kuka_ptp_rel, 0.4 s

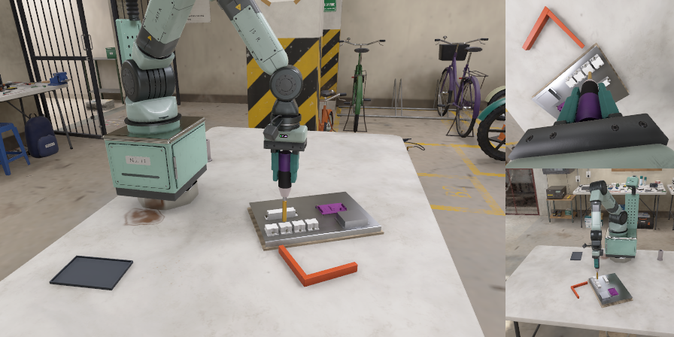R joints 34 37 23 116 -27 32 -82, 413 -149 932, -1 -1 -100, -100 1 1, 33. Camera 550 -932 1271, -25 89 -37, 97 26 -2

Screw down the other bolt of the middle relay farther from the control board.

PTP_REL {A1 1.43, A2 1.26, A3 0.26, A4 -2.79, A5 0.15, A6 1.65, A7 -2.03}
GRIP(0.7)
